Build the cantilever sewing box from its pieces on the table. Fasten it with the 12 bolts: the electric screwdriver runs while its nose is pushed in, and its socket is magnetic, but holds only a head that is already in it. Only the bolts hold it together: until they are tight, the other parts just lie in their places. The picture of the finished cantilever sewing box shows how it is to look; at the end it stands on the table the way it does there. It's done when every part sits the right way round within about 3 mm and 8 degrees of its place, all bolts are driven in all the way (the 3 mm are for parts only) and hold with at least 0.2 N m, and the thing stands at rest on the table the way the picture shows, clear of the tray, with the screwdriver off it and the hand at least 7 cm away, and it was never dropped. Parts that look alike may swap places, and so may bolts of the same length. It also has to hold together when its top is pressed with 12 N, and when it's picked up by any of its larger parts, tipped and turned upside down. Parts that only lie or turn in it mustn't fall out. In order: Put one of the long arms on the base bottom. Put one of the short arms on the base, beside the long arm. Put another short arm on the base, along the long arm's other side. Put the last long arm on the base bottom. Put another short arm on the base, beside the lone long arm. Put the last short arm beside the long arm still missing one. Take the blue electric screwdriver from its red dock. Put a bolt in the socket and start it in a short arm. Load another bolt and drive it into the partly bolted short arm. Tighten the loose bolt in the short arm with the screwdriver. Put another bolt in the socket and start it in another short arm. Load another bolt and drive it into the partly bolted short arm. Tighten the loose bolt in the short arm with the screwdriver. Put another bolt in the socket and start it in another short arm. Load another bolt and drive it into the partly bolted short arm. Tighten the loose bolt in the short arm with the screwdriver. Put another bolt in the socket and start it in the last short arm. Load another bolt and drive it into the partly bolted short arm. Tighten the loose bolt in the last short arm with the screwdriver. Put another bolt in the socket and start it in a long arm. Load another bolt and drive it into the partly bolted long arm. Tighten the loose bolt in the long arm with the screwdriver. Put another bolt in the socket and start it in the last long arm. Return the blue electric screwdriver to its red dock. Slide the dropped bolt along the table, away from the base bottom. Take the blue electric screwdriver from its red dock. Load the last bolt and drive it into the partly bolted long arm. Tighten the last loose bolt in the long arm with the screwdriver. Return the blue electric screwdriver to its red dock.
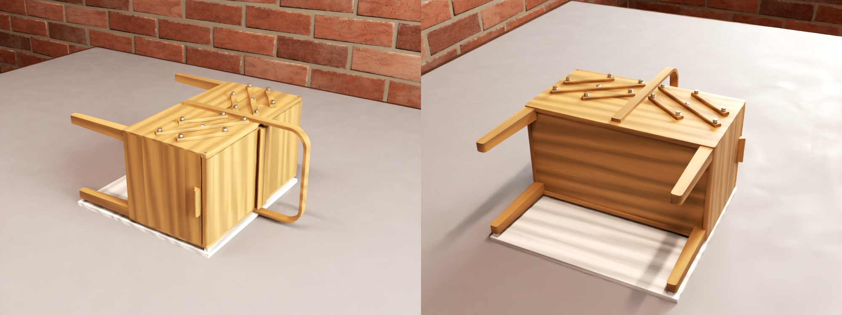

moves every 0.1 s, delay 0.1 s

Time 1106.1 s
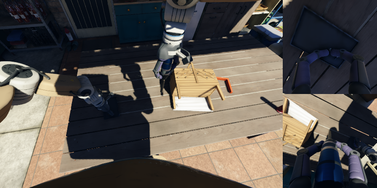C555 R526587339494600500412495452022t500479645i500519646e565504299 L447672339508598518572506431000t500508630i500491631e417560301 E500555

Lt500499499i500503498
Lt500497498i500506497
hold
hold
hold
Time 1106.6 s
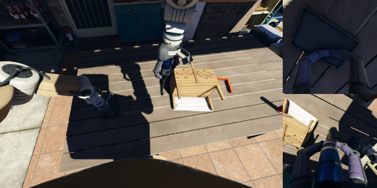C555 R526587339494600500412495452022t500479645i500519646e565504299 L447672339508598518572506431000t500507630i500493631e417560301 E500555

hold
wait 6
Le507496503
L501498498
R507499501 L501494498
R513501504 L500488499500499500500
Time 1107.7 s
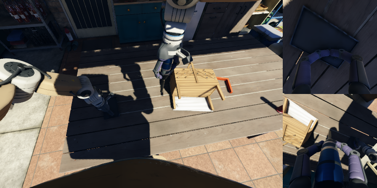C555 R526587339494600500412495452022t500479645i500519646e565504299 L447671338508598517572506430000t500507630i500493631e418559302 E500555

R522504508 L500482500497490501500
R530506511501500500500 L501477500494479501500
R535507513 L503473500492468502500
R536508513 L503472499491460503500
R534508513501500501500 L507472499492454502500
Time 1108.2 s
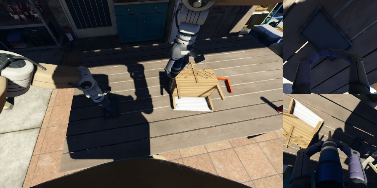C555 R539591345494600500412495452022t500479645i500519646e572505301 L447661338502599511591503458000t500507630i500493631e417553303 E500555

R531507511 L510475498494451499500
R525504508 L516479497496450495500
R517502504 L522483496498448491500
R508500501 L525485496499448488500
R503499499 L525486497499446486500
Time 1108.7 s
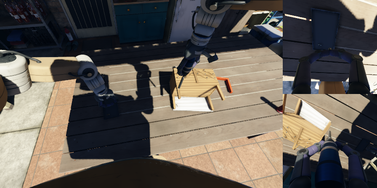C555 R552595350493600501412494452022t500479645i500519646e580508301 L456651334505600505589494545000t500507630i500494631e416552303 E500555

L526487497497447484500
L527487496495448483500
L527486496492449482500
L527486497491449481500e493514492
L528486497489449479500
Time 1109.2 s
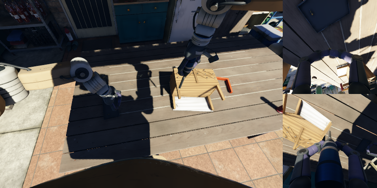C555 R553595350493600501412495452022t500479645i500519646e581508301 L474644332527596511512485598000t500507630i500494631e409560299 E500555

L527486497487450478500
L527487497485451477500
L527488497483453477500
L528487497481454475500
L528486496480455474500i500504497
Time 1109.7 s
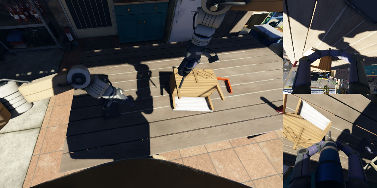C555 R552595350493600501412495452022t500479645i500519646e581509301 L491636334549585522432521570000t500507630i500494631e407570294 E500555

L528486497478456474500
L527487497477459473500
L527487497476460472500
L527487496474461471500
L526486496473463470500e512524481
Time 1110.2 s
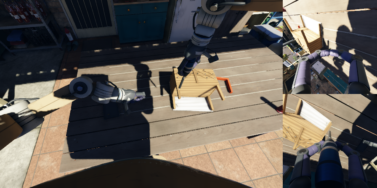C555 R552595350493600501412495452022t500479645i500519646e581509301 L505628336565568534430571491000t500507630i500494630e410583286 E500555

L527486496471464469500
L527486497470466468500
L527487498469468468500
L528487498467470467500
L528487498467472467500
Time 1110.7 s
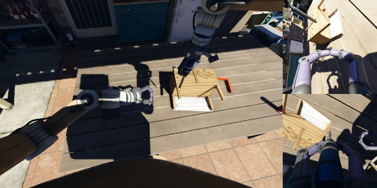C555 R552595350493600501412495452022t500479645i500519646e581508302 L517622337574549546508561421000t500507630i500494630e422598272 E500555

L531489499467475467500
L533492502470479470500
L534497507478485478500i500504498
L530501510488492488500
L524503510495496494500e520491512
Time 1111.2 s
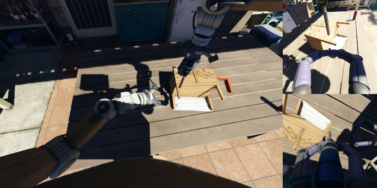C555 R552595350493600501412495452022t500479645i500519646e580509302 L532621339578538550551509415000t500507630i500494630e437602264 E500555

L517503509
L509501505
hold
R499497498
hold
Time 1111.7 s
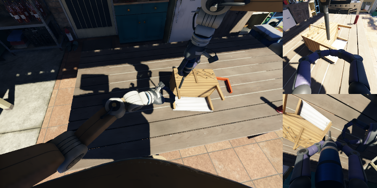C555 R552595350493600501412495452022t500479645i500519646e580509302 L538623342578536551553505416000t500507630i500494630e444600267 E500555

L499499499
B500497503
B500489511
B501478522
B502467534
B503456545
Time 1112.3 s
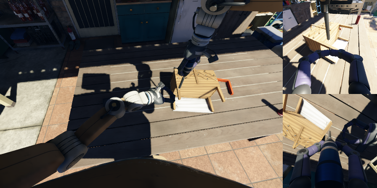C555 R553595350494600501412495452022t500479645i500519646e582509302 L539623342578536551553505416000t500507630i500494630e445600267 E500555

B504447554
B505440561
B505436565
B505433568
B506434568
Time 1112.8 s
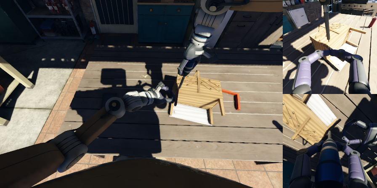C555 R552595351493600501412495452022t500479645i500519646e580509302 L538623343578536551553505416000t500507630i500494630e444600267 E500555

B506435566
B505439561
B504447554
B503455546
B502464536
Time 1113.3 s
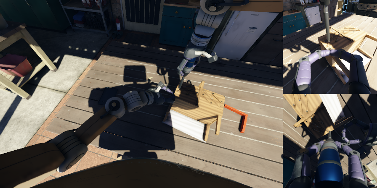C555 R552595350493600501412494452022t500479645i500518646e579509302 L538623342578537551553505416000t500507630i500494630e442600267 E500555

B501477523
B500489511
hold
hold
hold
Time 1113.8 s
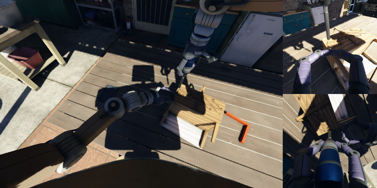C555 R552595350494600501412495452022t500479645i500518646e580509302 L538623342578536551553505416000t500507630i500494630e443600267 E500555

hold
hold
hold
hold
hold
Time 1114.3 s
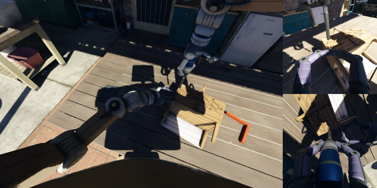C555 R552595350493600501412495452022t500479645i500518646e580509302 L538623342578537551553505416000t500507630i500494630e444600267 E500555

hold
hold
R499500497 L499501498
R500505495 L499506497
R500510494 L500511496
R500512496 L500513496
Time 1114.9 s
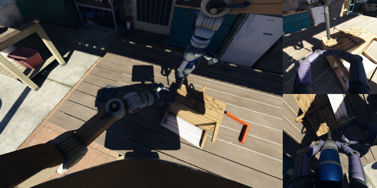C555 R553598349493600501412495452022t500479645i500518646e582510302 L538626342578537551553505416000t500507630i500494630e444600266 E500555

R499511497 L500511496
R499505498 L499505497t500497498
hold
hold
hold
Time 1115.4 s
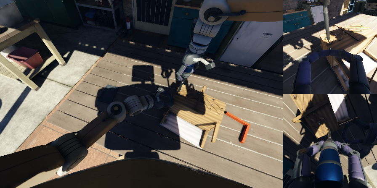C555 R553601349493600501412495452022t500479645i500518646e582512303 L538629341578536551553505416000t500507630i500494630e444600265 E500555

hold
hold
hold
hold
hold
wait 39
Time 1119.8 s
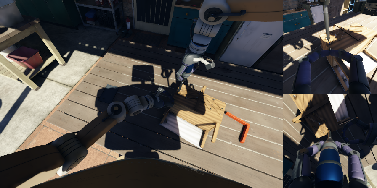C555 R553601349493600501412495452022t500479645i500518646e582512303 L538629341578537551553505416000t500507630i500494630e444600265 E500555

hold
hold
hold
hold
hold
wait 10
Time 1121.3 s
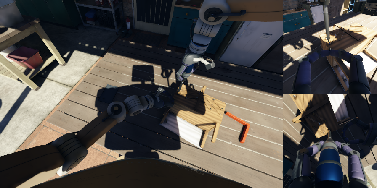C555 R553601349493600501412495452022t500479645i500518646e582512303 L538629341578537551553505416000t500507630i500494630e444600265 E500555

hold
hold
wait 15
Lt500497497
hold
Li500503499
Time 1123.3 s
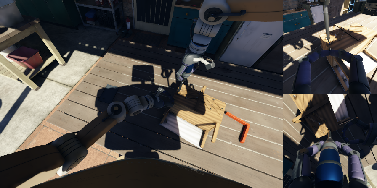C555 R553601349493600501412495452022t500479645i500518646e582512303 L538629341578537551553505416000t500507630i500494630e444600265 E500555

hold
hold
hold
Lt500497498
hold
hold
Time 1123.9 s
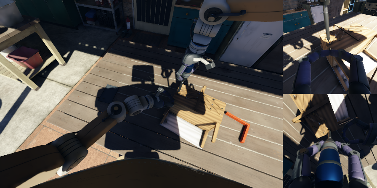C555 R553601349493600501412495452022t500479645i500518646e582512303 L538629341578537551553505416000t500507629i500494630e444600265 E500555

hold
hold
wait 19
R500498498
R500499497
R500499497 Li500504498
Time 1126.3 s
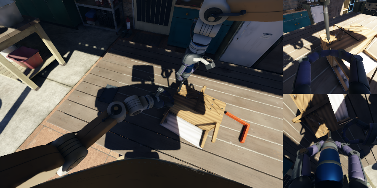C555 R553601349493600501412495452022t500479645i500518646e582512303 L538629341578537551553505416000t500507629i500494630e444600265 E500555

R500499498
R500499498
R500499498
hold
hold
